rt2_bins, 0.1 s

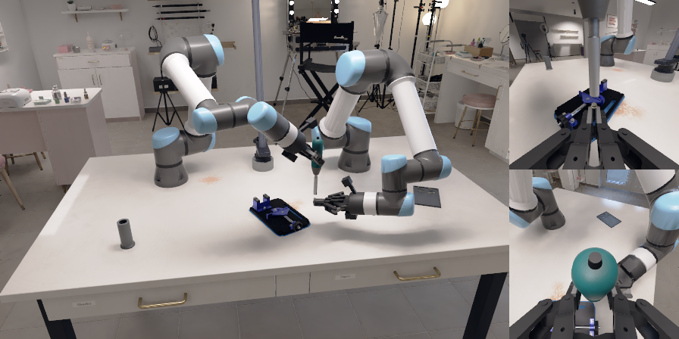R 502 106 261, -31 67 -67, 91 42 0, 35. L 508 134 95, -49 -85 -18, -87 50 0, 3. Camera 1625 -211 785, -89 9 -44, 12 99 -3

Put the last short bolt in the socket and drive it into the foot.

0 128 128 126 128 128 128 180 128 128 128 128 128 128 255
